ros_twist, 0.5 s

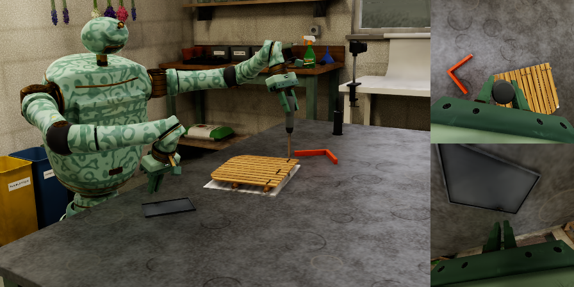R 528 -105 811, -43 -1 -90, 2 -100 0, 8. L 653 413 981, 42 -3 -91, -7 -100 0, 34. Base. Camera 1631 -921 1314, -69 68 -26, 71 71 -4

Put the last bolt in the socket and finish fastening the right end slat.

right_twist: {linear: {x: 0.020, y: 0.008, z: -0.013}, angular: {x: 0.00, y: 0.00, z: 0.00}}
right_gripper: {position: 0.000}
left_twist: {linear: {x: 0.000, y: 0.000, z: 0.000}, angular: {x: 0.00, y: 0.00, z: 0.00}}
left_gripper: {position: 0.024}
cmd_vel: {linear: {x: 0.000, y: 0.000}, angular: {z: 0.000}}
